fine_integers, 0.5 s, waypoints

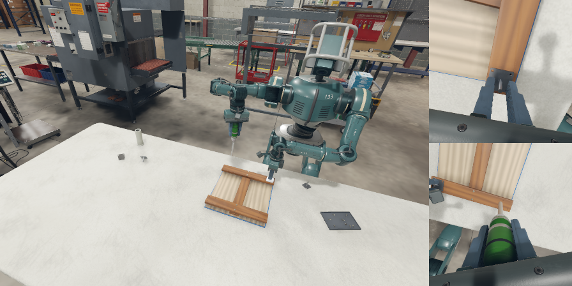R 400 -340 1058, 0 0 -100, 50 -87 0, 31. L 368 -121 824, -1 -1 -100, -100 2 1, 19. Base. Camera 1264 -148 1595, -78 -27 -56, -35 94 4
40038,-33966,105795,-30336,-8123,53,3095,36767,-12094,82434,21979,-22312,28,1852,0,0,0

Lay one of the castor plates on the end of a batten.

40019,-33954,105869,-30338,-8123,48,0,37591,-10700,87714,24966,-20120,345,5551,0,-19,0
